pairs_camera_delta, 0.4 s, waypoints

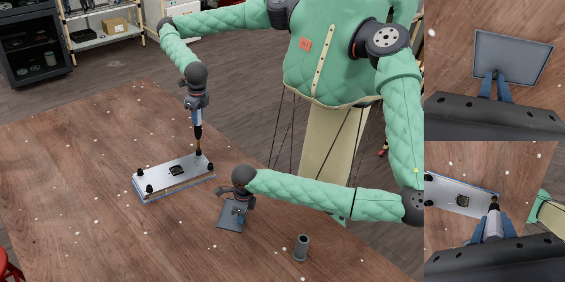R -57 -87 1461, 0 78 62, 51 -54 67, 29. L 107 282 1316, 0 79 62, 33 -58 74, 13. Base. Camera 1061, 0 -78 -62

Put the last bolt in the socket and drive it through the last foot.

R: position x=+0 y=+2 z=+3 rotation rx=-0.2 ry=+0.1 rz=+0.0 grip=-10 | L: position x=-1 y=+6 z=+6 rotation rx=+0.0 ry=+0.1 rz=+0.0 | base forward=+0 left=+0 turn_left=+0.0
